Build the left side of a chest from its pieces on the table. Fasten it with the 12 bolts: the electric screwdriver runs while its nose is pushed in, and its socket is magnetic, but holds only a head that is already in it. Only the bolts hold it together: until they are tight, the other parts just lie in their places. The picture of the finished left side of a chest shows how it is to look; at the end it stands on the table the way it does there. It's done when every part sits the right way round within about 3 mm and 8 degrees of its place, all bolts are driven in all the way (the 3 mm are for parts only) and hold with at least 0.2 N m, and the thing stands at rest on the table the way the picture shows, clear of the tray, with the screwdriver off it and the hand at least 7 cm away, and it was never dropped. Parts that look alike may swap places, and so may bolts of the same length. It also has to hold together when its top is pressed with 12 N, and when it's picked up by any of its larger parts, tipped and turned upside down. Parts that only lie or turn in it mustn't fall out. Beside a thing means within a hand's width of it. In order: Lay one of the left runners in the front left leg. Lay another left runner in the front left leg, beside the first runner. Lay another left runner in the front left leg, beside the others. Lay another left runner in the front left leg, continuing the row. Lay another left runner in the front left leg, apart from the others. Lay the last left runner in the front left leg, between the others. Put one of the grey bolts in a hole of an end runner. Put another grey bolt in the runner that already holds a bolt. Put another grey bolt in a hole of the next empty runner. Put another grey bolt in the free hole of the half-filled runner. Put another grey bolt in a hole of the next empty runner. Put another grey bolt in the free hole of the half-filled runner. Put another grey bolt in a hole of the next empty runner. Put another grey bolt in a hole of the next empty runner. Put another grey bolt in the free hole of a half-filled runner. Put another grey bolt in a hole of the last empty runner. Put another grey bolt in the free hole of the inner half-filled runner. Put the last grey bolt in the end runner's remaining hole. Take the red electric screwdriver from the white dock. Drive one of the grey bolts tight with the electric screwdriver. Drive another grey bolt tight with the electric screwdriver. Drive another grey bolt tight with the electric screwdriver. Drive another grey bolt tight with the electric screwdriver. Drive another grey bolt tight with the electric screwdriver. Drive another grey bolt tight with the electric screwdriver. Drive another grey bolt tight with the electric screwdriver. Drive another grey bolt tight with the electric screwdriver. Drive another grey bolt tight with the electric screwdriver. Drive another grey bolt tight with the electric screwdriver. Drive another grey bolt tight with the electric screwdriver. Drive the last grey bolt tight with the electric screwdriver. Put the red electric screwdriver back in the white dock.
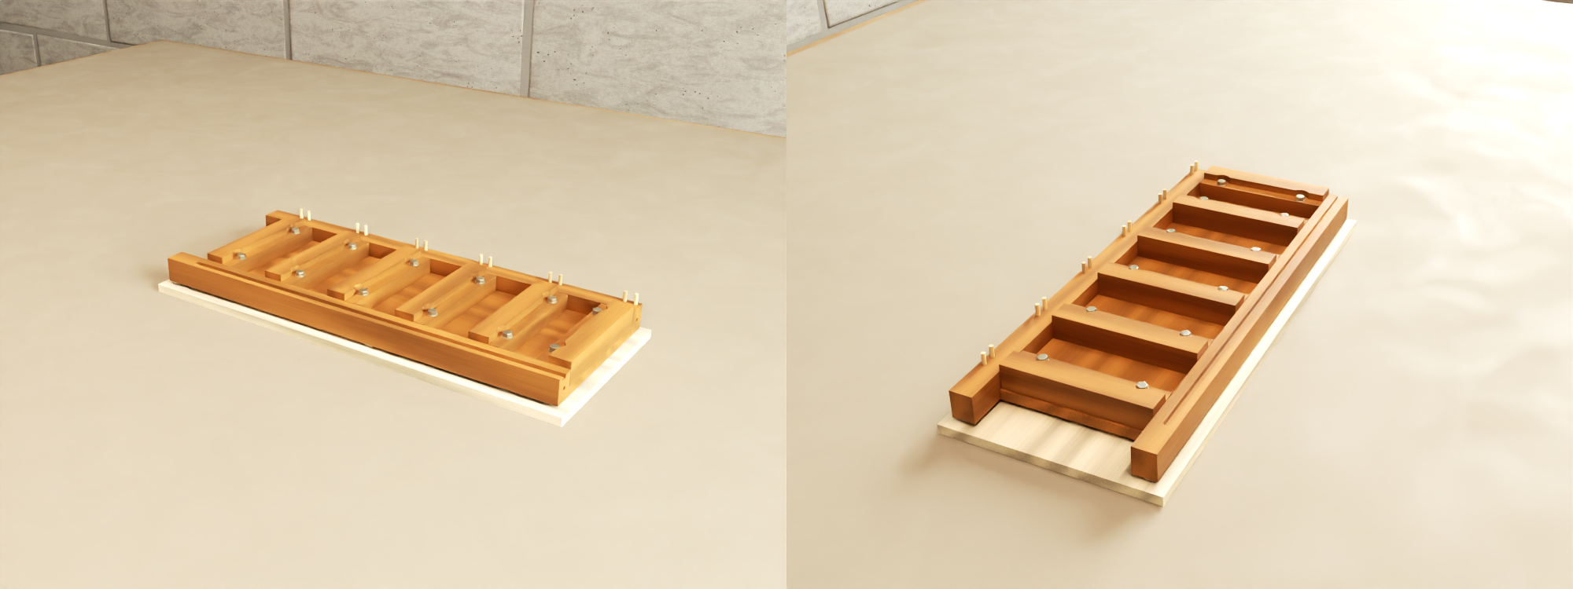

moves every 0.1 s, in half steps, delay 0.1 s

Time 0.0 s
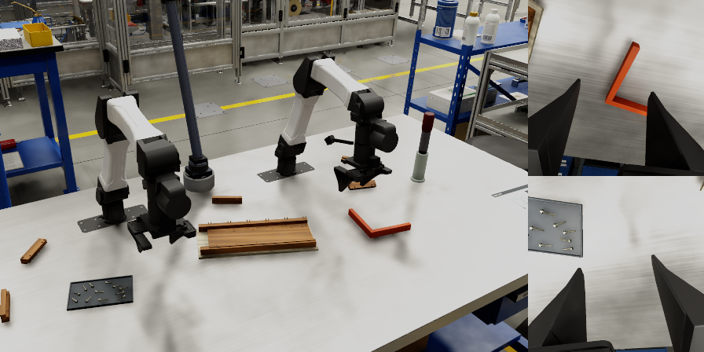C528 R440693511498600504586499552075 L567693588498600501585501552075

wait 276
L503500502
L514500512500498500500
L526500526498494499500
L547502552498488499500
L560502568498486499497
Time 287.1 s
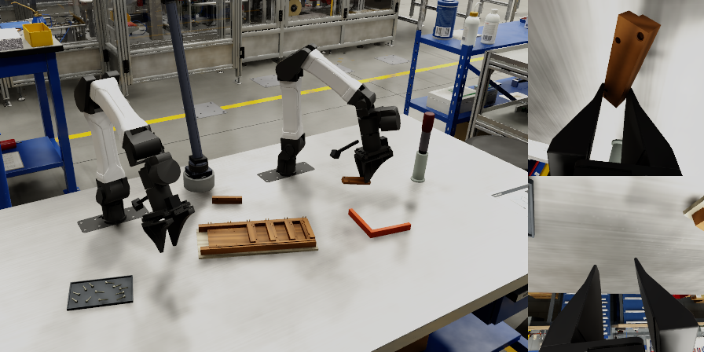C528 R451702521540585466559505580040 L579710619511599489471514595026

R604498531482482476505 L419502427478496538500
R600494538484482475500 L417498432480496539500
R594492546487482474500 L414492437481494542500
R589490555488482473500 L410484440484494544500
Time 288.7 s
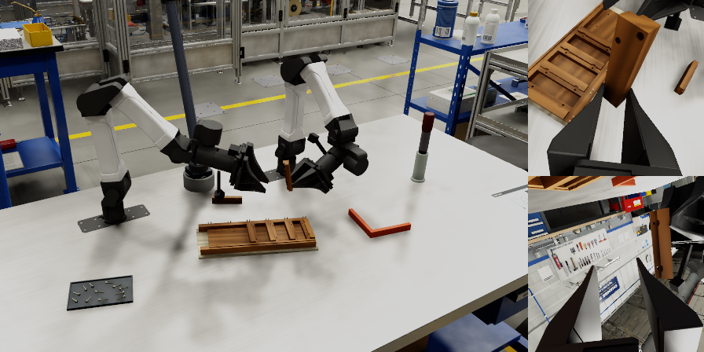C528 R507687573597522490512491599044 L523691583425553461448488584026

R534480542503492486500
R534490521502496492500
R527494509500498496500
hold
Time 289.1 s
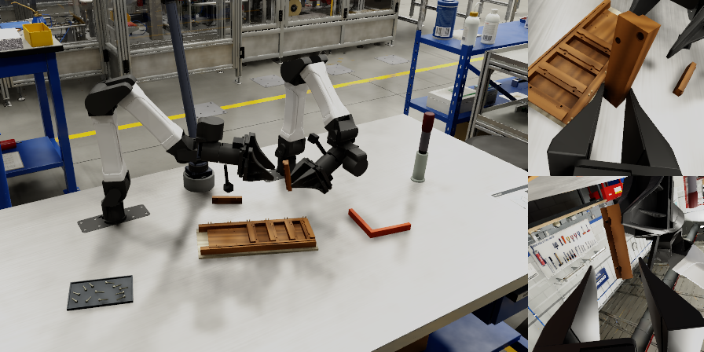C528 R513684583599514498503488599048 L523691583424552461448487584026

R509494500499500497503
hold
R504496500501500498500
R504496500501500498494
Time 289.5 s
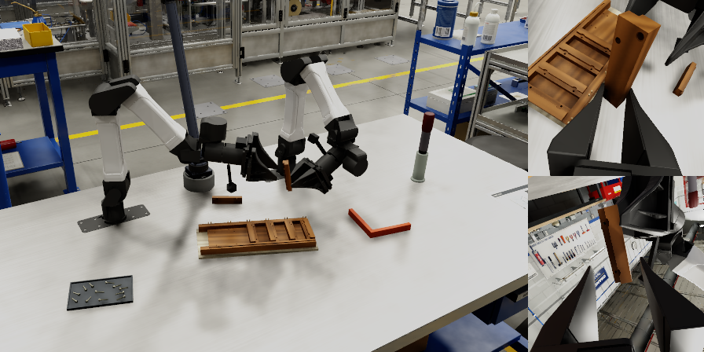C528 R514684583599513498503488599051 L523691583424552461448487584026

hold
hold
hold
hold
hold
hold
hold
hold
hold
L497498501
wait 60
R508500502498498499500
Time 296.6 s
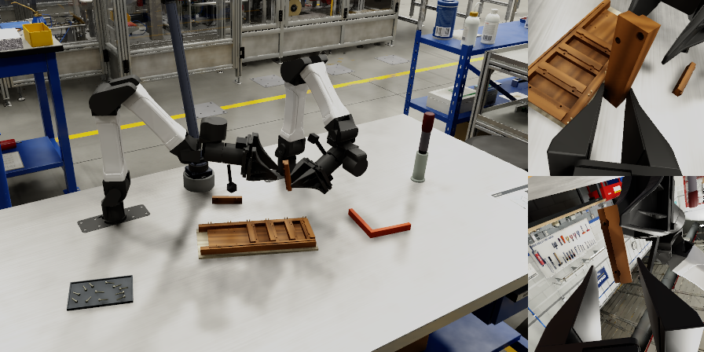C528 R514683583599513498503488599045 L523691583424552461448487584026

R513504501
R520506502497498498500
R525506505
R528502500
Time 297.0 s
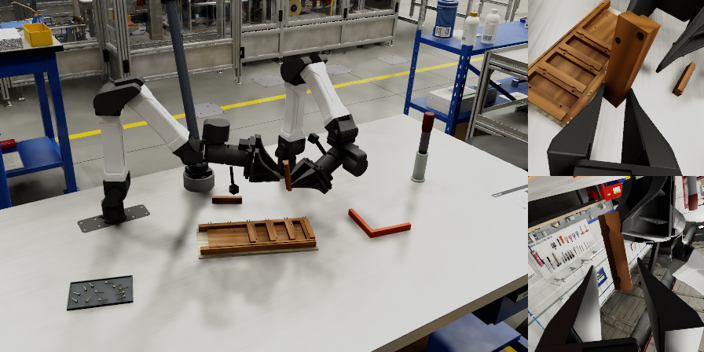C528 R517685583599513499503489599045 L523691583424552461448487584026

R526498499499498497495
R522498501
R515498502
R510498499498500499505
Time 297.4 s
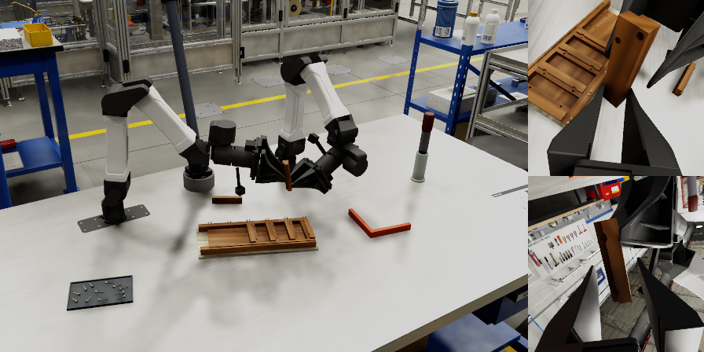C528 R521686584599513500502489599045 L523691583424552461448487584026

hold
hold
R503498499500500500483
R503500499
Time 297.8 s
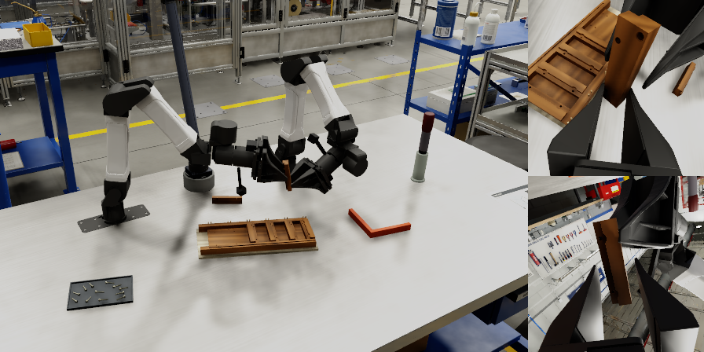C528 R521685584599512499502490599034 L523691583424552461448487584026

hold
hold
R503500499500500500492
hold
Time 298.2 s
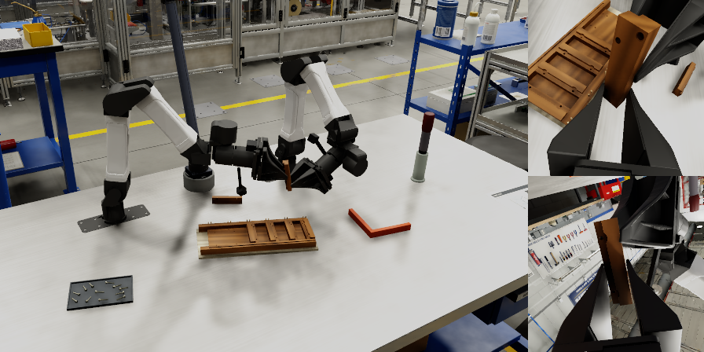C528 R521685583599512499502490599021 L522691583424552461448487584026

hold
hold
R502500501
R502500501500498500490
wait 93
R500498500 L498500499500500500500
R500498500500500500500 L500500500500500500515
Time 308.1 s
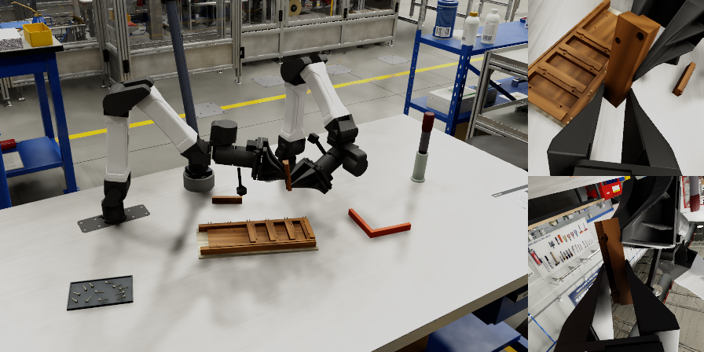C528 R521685583599512499503490599021 L523691583424552461448487584026

hold
hold
L500498500500500500496
L508494502
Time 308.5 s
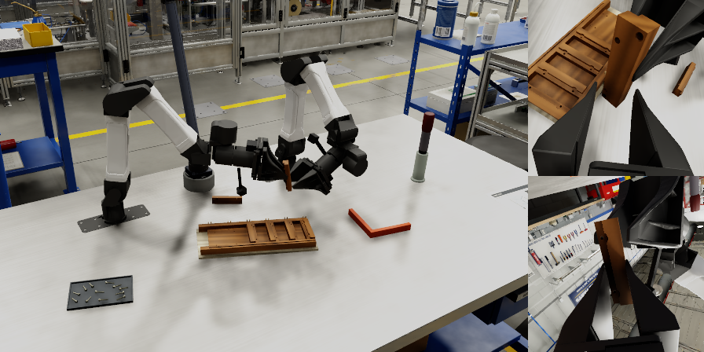C528 R521685583599512499503490599021 L523691583424552461447487584041

L515488506
R499498497496500503500 L521482512500502500505
R499502490490500506500 L515482518504506497500
R496510479478498515500 L506488517504508497500
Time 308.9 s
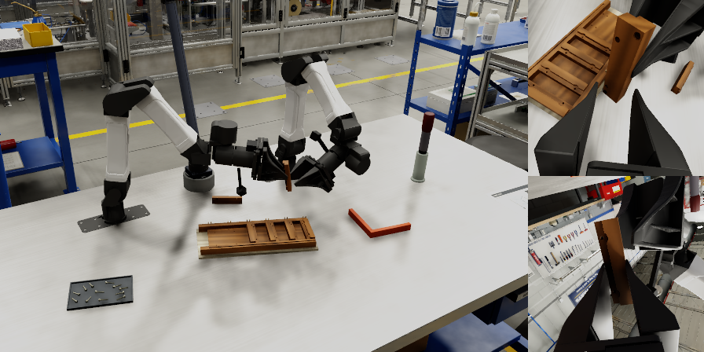C528 R521686582599514498503492600021 L525688585424552461448487584042

R488520464463498525500 L502494513
R481526452452496533500
R471532449446490539500
R464528450446486543500 L486504504505506496505
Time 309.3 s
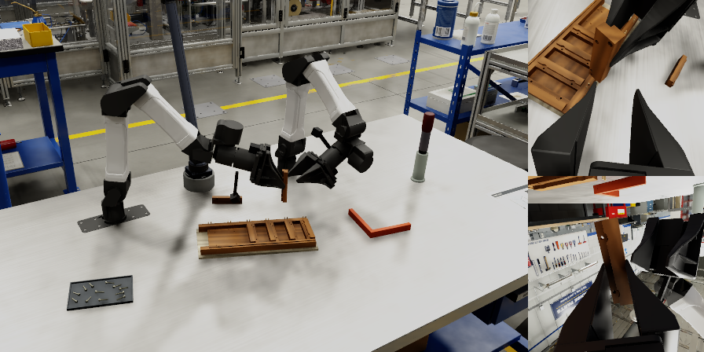C528 R518693575594533495499518598021 L526687587423553464450486586042

R457522450447482546500 L455510514511516488500
R452514455449478545500 L429518524518526480500
R448510457451474546500 L412526531519532474500
R443508459455472548500 L409534536519534470504
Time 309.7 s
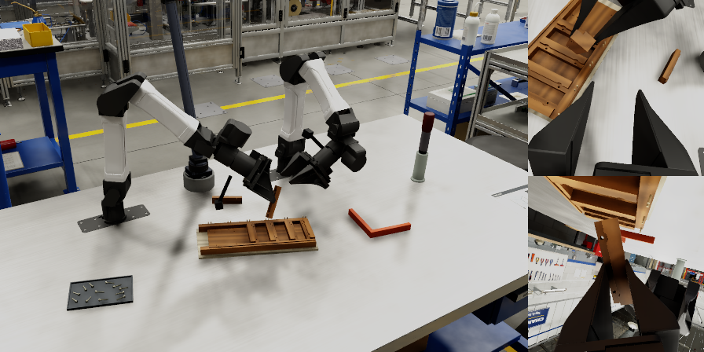C528 R508699566580559490475548584021 L516690590425563479461482590047

R442506460457468547500 L412538542516534468500
R440506464462464547500 L415540549512532463504
R435508468465460549500 L418540555507532458500
R433506472470456550500 L421538559502530455503
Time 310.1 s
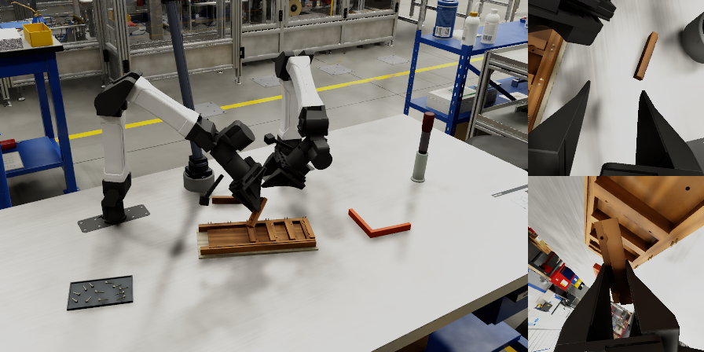C528 R496702559558580487439554559021 L499698599440580503479481596055

R436506475474454550500 L432536556498528455500
R437504478479452550500 L444532551495522460500
R435500482482450552500 L460524539492516470500
R434500486488450550500 L477514524492510482500
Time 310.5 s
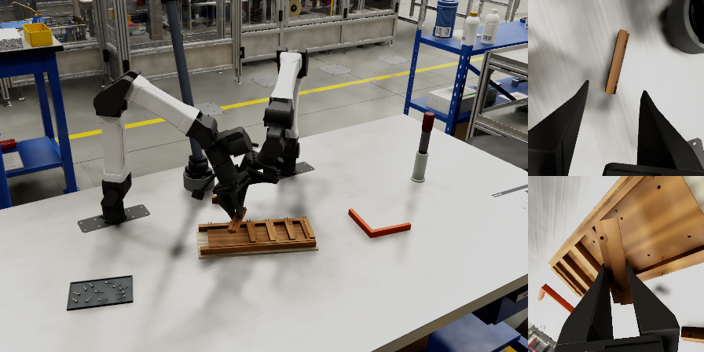C528 R482704554531594486409533525021 L486704610465593509493487599058

R434502490493450549500
R439508493498456545500 L497502505500500496505
R449516497501466535500
R468522500503478523500
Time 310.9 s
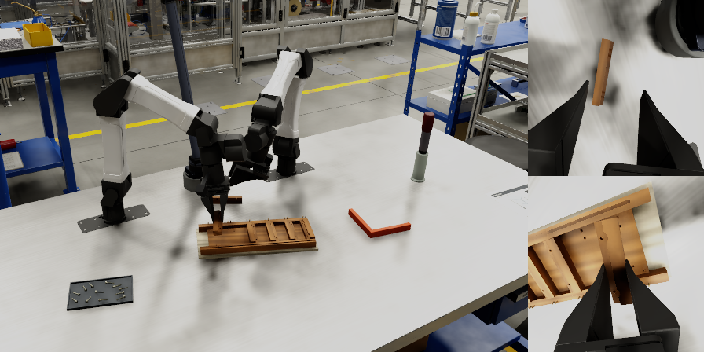C528 R469705553503599488400502493021 L484705612471595508496490599063

R483524502505488512500 L500500500501498498497
R492522502
hold
hold
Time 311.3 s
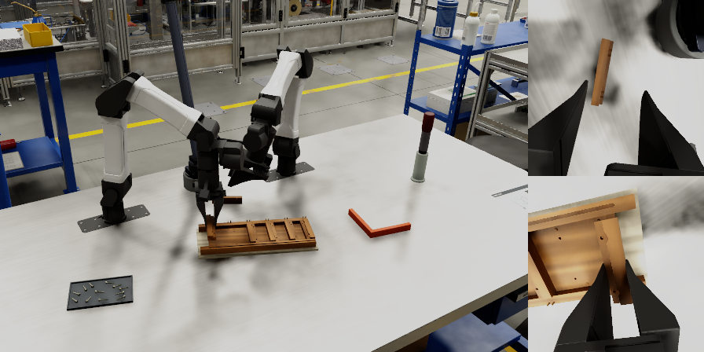C528 R467709553497599490401496486021 L484705612471595508495490599060

hold
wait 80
L503502499500500500495
R502506501503500499500 L507508495
R503510502 L512518491502500501485
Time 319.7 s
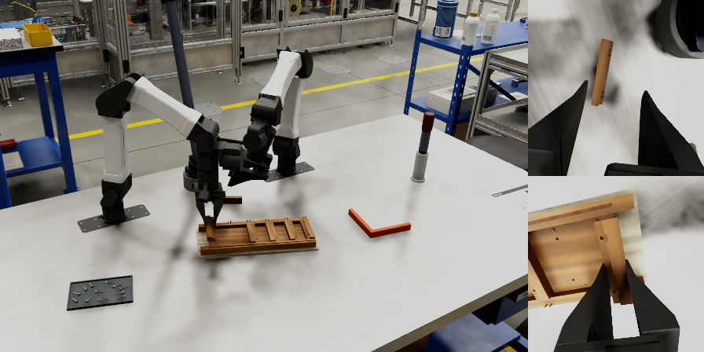C528 R467709553497600491401496486021 L484705611471595508496490599060

R505516503503500499500 L521532487503500502500
R505522503503500499500 L527540485503500502480
R506522501503500499500 L525544489
R504518497503500499500 L517542494
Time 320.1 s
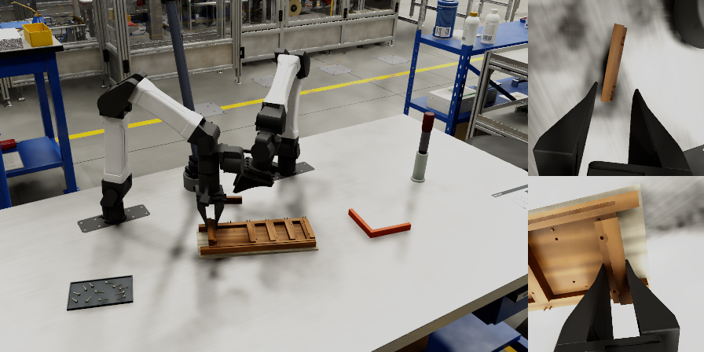C528 R467712554498600492401497486021 L489712608470595509495489599040

R503512495 L510538499501502503500
R501508494500500500500 L504530500501500503494
R501506494496500500500 L500522500
R500506496492500498500 L499514502502500501483
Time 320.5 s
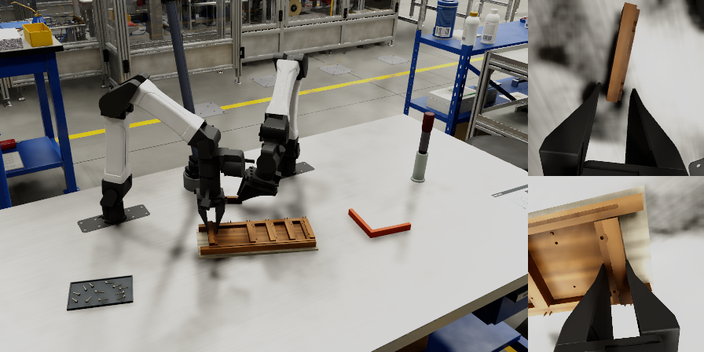C528 R468713553498600492401497486021 L490718608470595510495488599034

R499504493488500498500
R501502494486500497500 L497504501500502500492
R502500497486500497500 L497502501499500502500
R501500498
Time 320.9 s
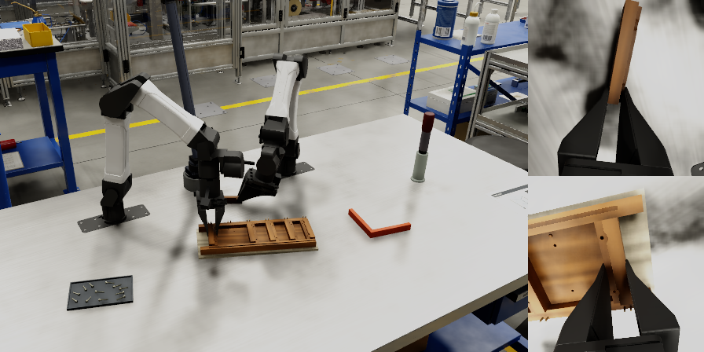C528 R468715553499599486401497485021 L490719608470595510496488599015

R500504500494500499500
R500510500
R499512502
R497512501
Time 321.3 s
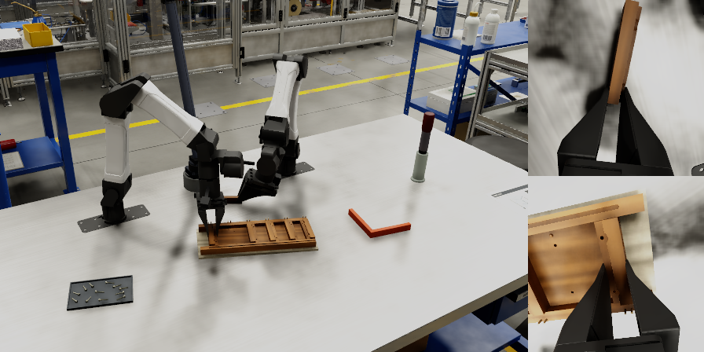C528 R468716553500598482401498485021 L490719608469595510495488599015

R497512501499502502500
R497514501
hold
R496514503
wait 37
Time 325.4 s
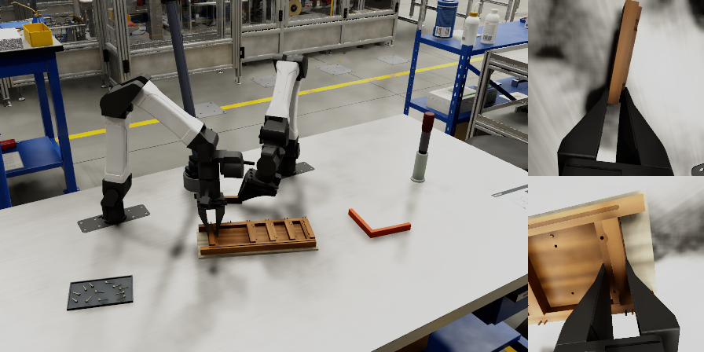C528 R468716552501598481401498486021 L490719608469595510495488599015

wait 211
R496514503501500503504
R496510503 L501496498
R497502501502500501515 L499488497
R498500499503502502500 L499472497
R501500503503500502493 L502456492497500501500
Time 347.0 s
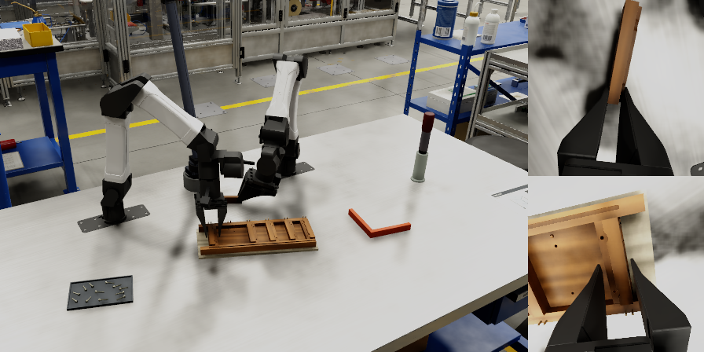C528 R468716552500598481401497485036 L490718608469595511495487599015

R502498501 L508446486498498503500
R503494499 L521440475500494504500
R504486500499500497503 L541446464504488509500
R504478500 L559456453506484515500
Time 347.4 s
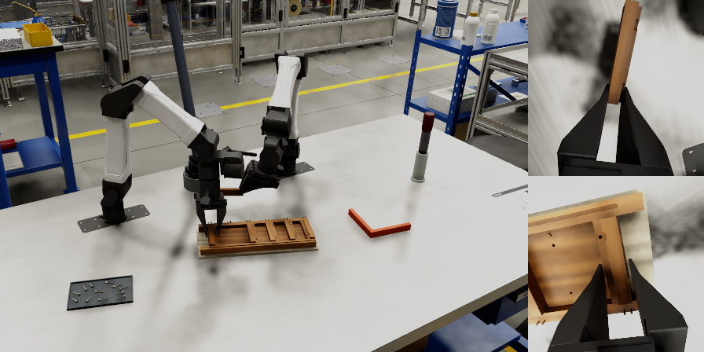C528 R468716553499598482401497485029 L493708605467594510493487599015

R502464497499502497500 L576466451505482519500
R505450496499504497500 L588466451503480520500
R508446493495512493500 L589466449500480521500
R514454492490524485500 L580466444497478521500
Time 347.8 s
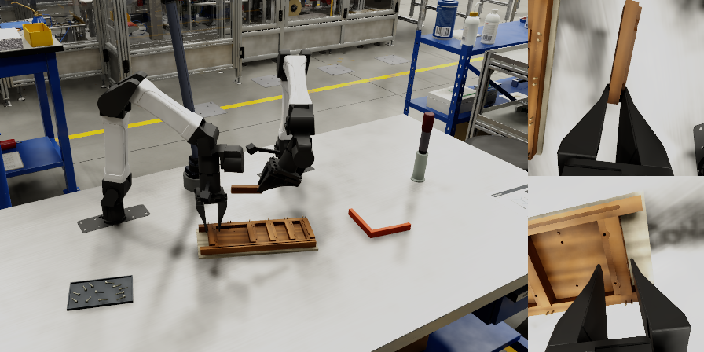C528 R469709552501598482401498487032 L508701595456589507481482597015

R518468485486538476500 L568470433494478522500
R526482482485548466504 L555474419493476521500
R530490483484556459500 L546476406494476519500
R527496488485558457500 L542478402495476520500
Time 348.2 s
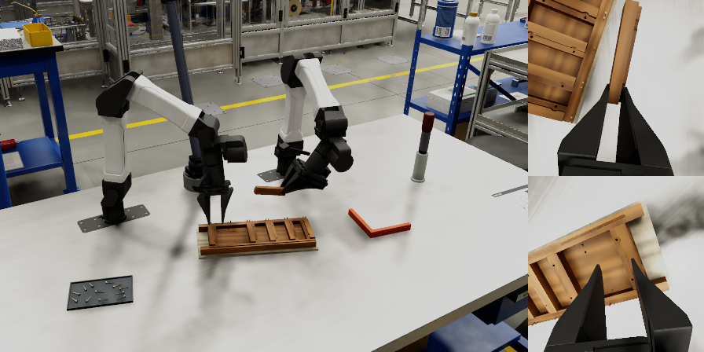C528 R473704549512595471402516514036 L520695580443582496467482593015

R524500490490558457500 L534486407494478519500
R525502493492558457500 L527500416495480518500
R527500497494556453500 L505514438496486511500
R527500501496554450503 L486528460
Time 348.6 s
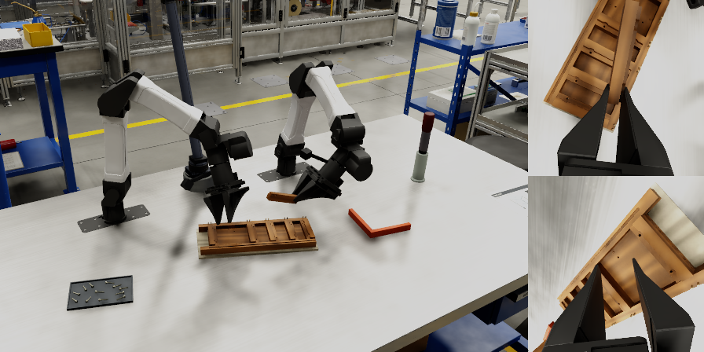C528 R478703548526587457425546548036 L526693563435575485457480588015

R526500503499552449500 L478530478499496502500
R528502504502550448500 L476528489
R530500508504550447500 L481520496
R529500510506550444503
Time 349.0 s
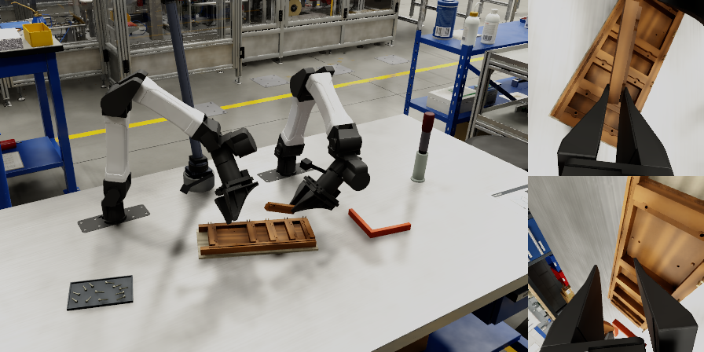C528 R483702548537577447461564566039 L523698559435574483455481587015

R531498510509546443500
R533496511510544441500
R534494512512542442500 L497502498501500503500
R534494512513542441500
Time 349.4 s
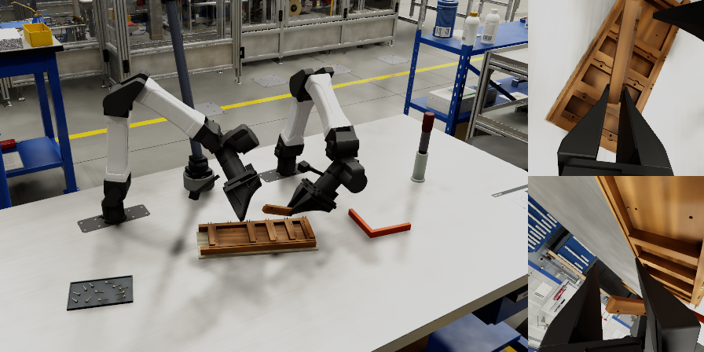C528 R491701551547562437517564575042 L522699559435574483455481587015

R534492512513540441500
R535490515516538440503
R537488516518536439500
R536486513519534437500
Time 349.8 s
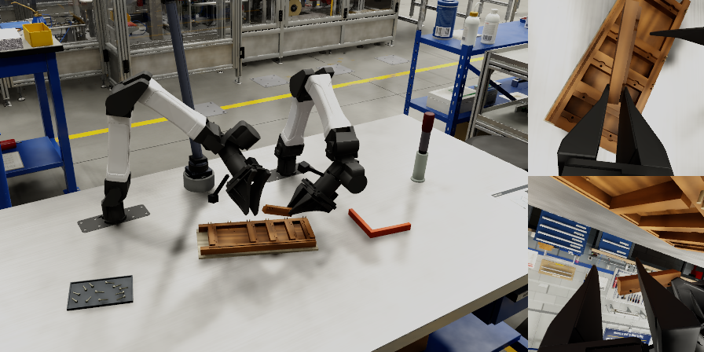C528 R498699554552548429559539570045 L522699559435574483455480587015

R534486512519532437500
R532488513520532436500
R532492513520530436500
R532500513520528436500
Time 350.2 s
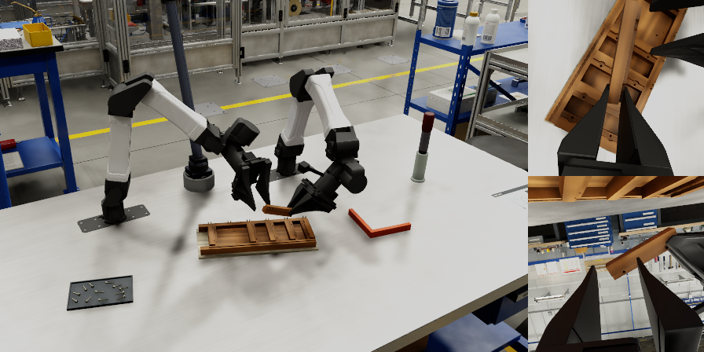C528 R505695556554534423582497557045 L522699559435574483455480587015

R528506511523526435504
R525508509523524435500
R518506508523524435500
R513504510524522433497
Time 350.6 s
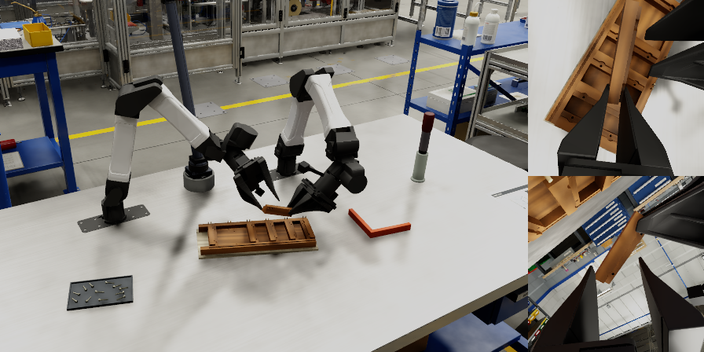C528 R511696559553522418579452539049 L522699559435574483455480587015

R507502508524520433500
R500500504522518437500
R496498503518516448500
R495498502514512462500
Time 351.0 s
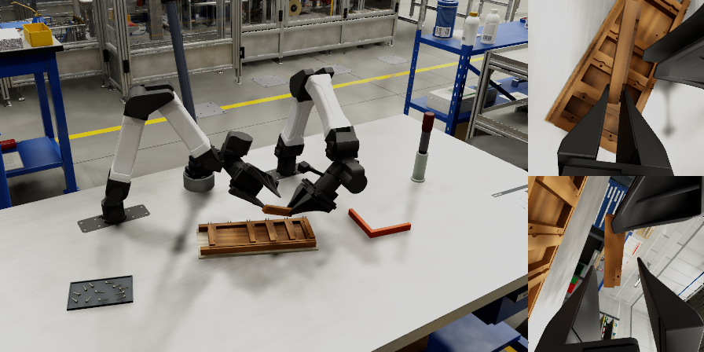C528 R512695560550512414553417519046 L522699559435574483455480587015

R496498503508506477500
hold
hold
hold
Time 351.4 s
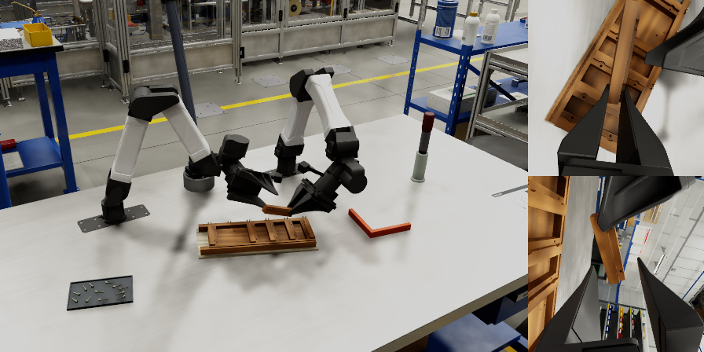C528 R512694560548510413542410513046 L522699559435574483455480587015

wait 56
L498500499
hold
hold
hold
hold
hold
hold
hold
hold
hold
R502506497
R506508490502502501500
R512510486
R515508478504502500500
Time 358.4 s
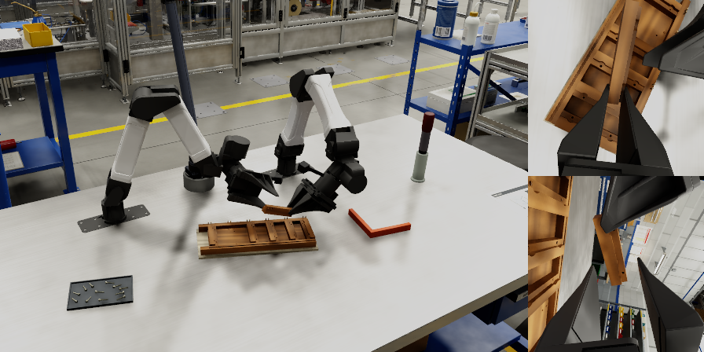C528 R513696559548511413542410512046 L522699559435574483455480587015

R514508476
R514504476503502499494
R513504482500500500500
R510502487
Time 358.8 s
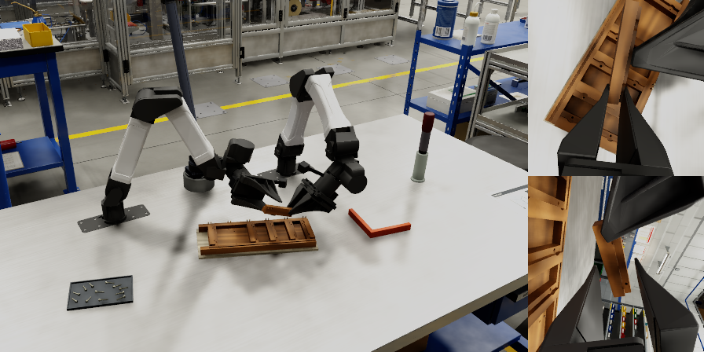C528 R515696554547512412543410510040 L522699559435574483455480587015

R507502492
hold
hold
R504498500501500498483
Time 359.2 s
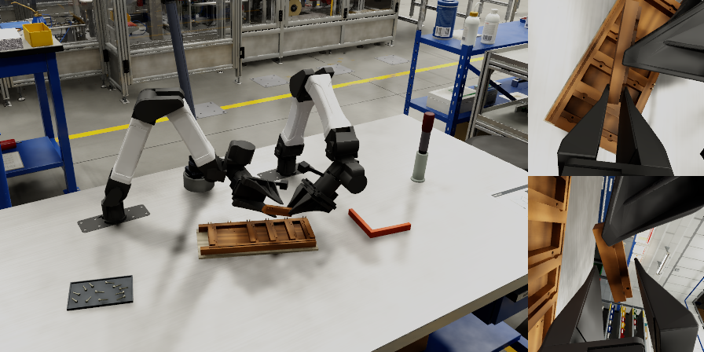C528 R515697553547512412543410510040 L522699559435574483455480587015

hold
hold
hold
R503500499500500500492
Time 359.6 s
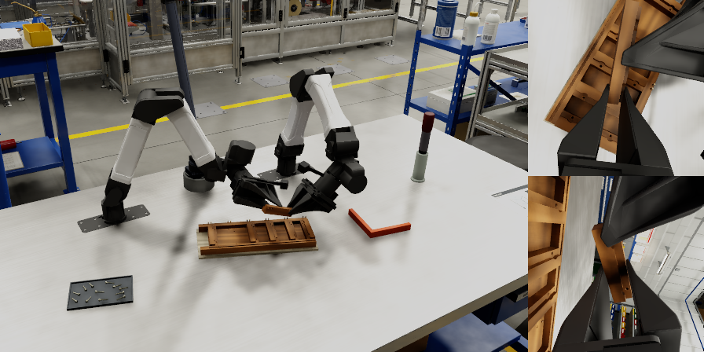C528 R516697553547512412542410510023 L522699559435574483455480587015

hold
R504500497
hold
hold
R504500500501498498490
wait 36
R503498499500500500500 L498500499
R502498501 L500500500500500500514
R501498498 L498498499500500500503
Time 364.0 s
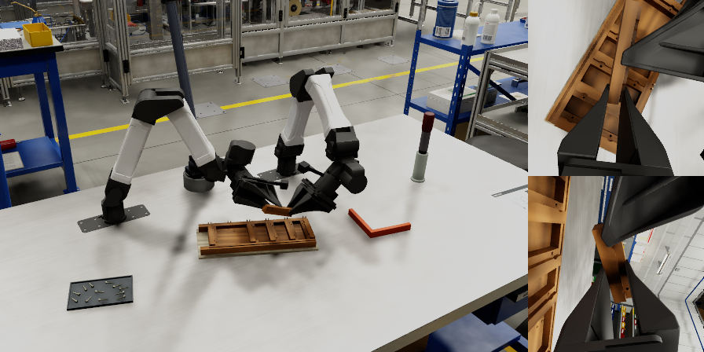C528 R516697554547512412543410510021 L522699559435574483455480587028

hold
hold
L500500500500500500508
L500496500
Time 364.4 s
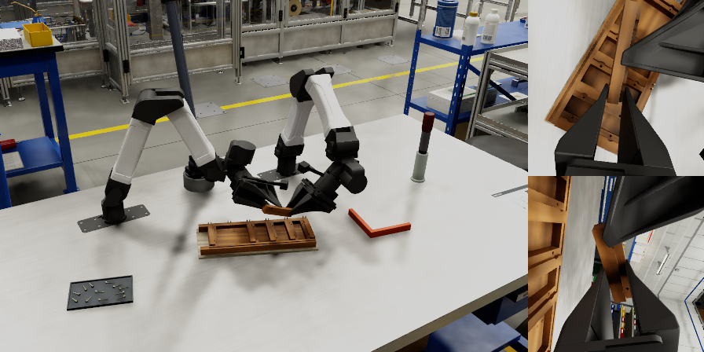C528 R515697554546512412543410510021 L522699559435574483455480587026

L500492500500500500504
L508486502498500499500
L516476504
R509492496501498503500 L527466513493504496500
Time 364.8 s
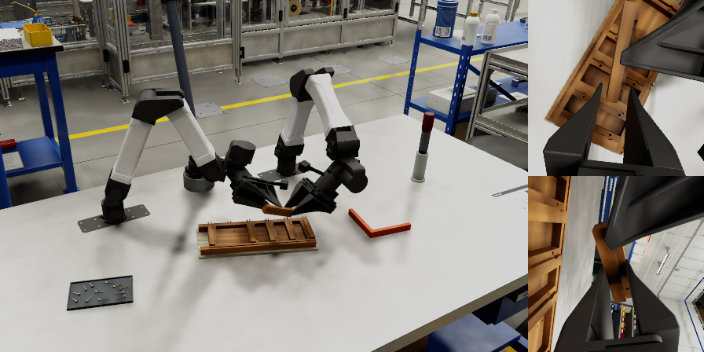C528 R515697553546512412543410510021 L523698560435574483455480587030

R516488493501496507500 L533462523489510491500
R526482487503490523500 L537470539480522482500
R532476479506484538500 L539480557474534474500
R527478472511478550500 L541490569469544466500
